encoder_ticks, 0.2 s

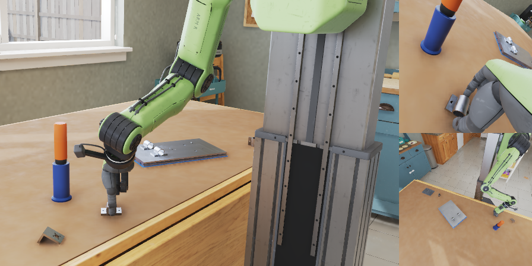R joints -27 24 105 -105 141, 160 -371 21, 0 2 -100, -71 -70 -2, 26, tips 15 19 125, 16 75 126, 6 44 74, -10 40 66. Torso joints 818. Base. Camera 913 339 466, -82 -52 -25, -55 83 5
1737,2321,3240,850,3652,26,15,19,125,16,75,126,6,44,74,-10,40,66,818,0,0,2048

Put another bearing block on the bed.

1739,2319,3230,859,3651,26,15,18,125,15,75,126,6,44,74,-10,40,66,818,0,0,2048
